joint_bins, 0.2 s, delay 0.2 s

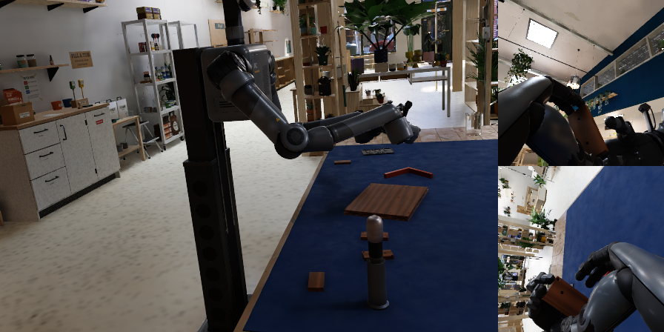R joints 36 12 -29 76 94 -52 54, 585 143 253, -41 90 13, 74 41 -53, 54, tips 17 11 124, 27 81 125, 6 82 125, -13 40 67. L joints 0 12 12 94 127 -55 -64, 571 172 257, 44 -89 -11, -52 -15 -84, 72, tips 17 -5 124, 28 -95 126, 6 -93 125, -14 -43 56. Torso joints 727. Base. Camera 549 -1536 576, -30 92 -25, 95 28 -11

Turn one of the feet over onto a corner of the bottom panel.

119 148 125 150 112 128 152 100 128 134 127 128 125 128 128 125 127 128 128 126 120 139 115 145 109 150 141 152 128 129 128 128 128 128 128 128 128 128 128 128 128 128 128 128
